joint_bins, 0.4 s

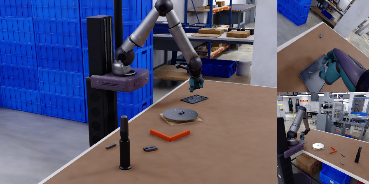R joints -12 40 6 111 -123 -41 57, 393 227 44, -11 -1 -99, -6 100 -1, 0, tips 17 37 106, 18 57 108, 6 44 75, -10 40 66, -21 39 59. Torso joints 629. Base. Camera 1031 -1799 682, -42 86 -29, 90 44 -1

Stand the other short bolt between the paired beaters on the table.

135 121 140 148 175 160 124 0 128 128 128 128 128 128 128 128 128 128 128 128 128 128 128 128 128 128 128
